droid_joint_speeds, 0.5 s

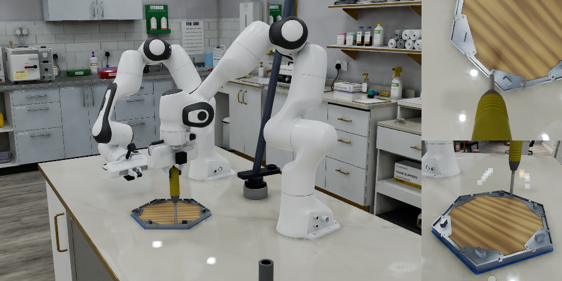R joints -36 28 30 141 62 69 19, 430 -213 106, -20 95 -25, 98 21 0, 2. L joints -23 -16 56 151 24 39 -60, 421 137 203, 1 -3 -100, -96 -28 0, 34. Camera 1062 1658 707, -45 -86 -23, -89 46 -2

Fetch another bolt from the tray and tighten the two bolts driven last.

[0.00, 0.00, 0.00, 0.00, 0.00, 0.00, 0.00, 1.00, 0.00, 0.00, 0.00, 0.00, 0.00, 0.00, 0.00, 0.66]
